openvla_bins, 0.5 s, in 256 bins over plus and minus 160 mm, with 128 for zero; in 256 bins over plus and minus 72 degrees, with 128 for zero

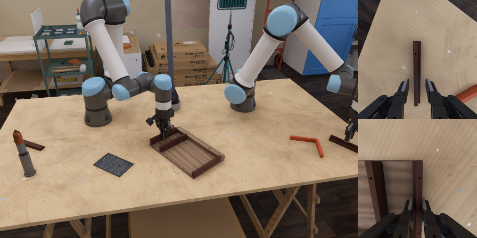R -74 69 1427, -1 85 52, -66 -40 63, 15. L 811 80 1378, -1 85 53, -74 35 -57, 34. Camera 1615, 1 -85 -53

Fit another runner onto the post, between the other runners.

128 128 128 128 128 128 0 130 149 139 129 128 128 97
